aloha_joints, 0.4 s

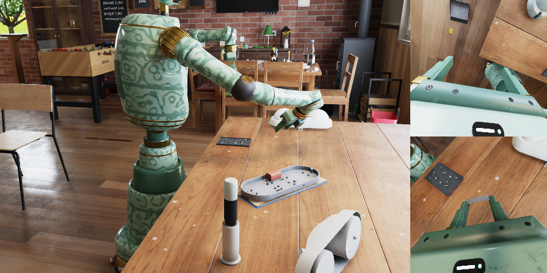R joints 54 43 -50 56 141 -109 -71, 499 -299 88, -19 69 -70, 96 27 1, 47. L joints 92 53 -83 110 116 -108 69, 488 249 248, 15 0 -99, -37 -93 -5, 110. Torso joints 332. Base. Camera -228 -1583 542, 27 91 -32, 96 -29 -2
[1.604, 0.927, -1.446, 1.922, 2.016, -1.888, 1.205, 1.00, 0.951, 0.756, -0.878, 0.978, 2.462, -1.909, -1.235, 0.43, 0.332, 0.000, 0.000, 0.000]

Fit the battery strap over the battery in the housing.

[1.603, 0.928, -1.446, 1.922, 2.015, -1.887, 1.204, 1.00, 0.951, 0.756, -0.878, 0.980, 2.462, -1.908, -1.233, 0.36, 0.332, -0.040, -0.070, -0.003]
